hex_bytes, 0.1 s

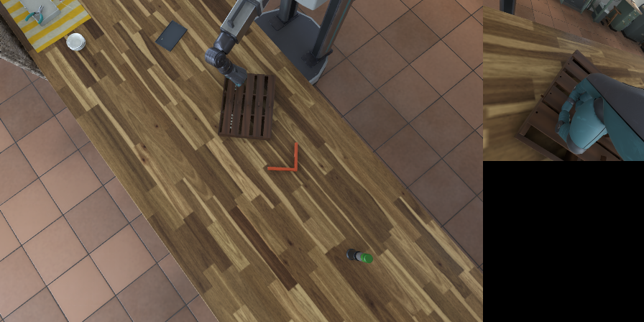R -50 1386 684, -17 98 3, 98 18 -10, 0, tips 18 43 103, 20 54 102, 7 33 74, -8 29 67, -17 31 60. Base. Camera 1434, -2 98 21, 100 2 0

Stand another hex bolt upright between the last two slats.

8067FF821800800800FFF8008008008008008008018047EE800800800800800800800800800
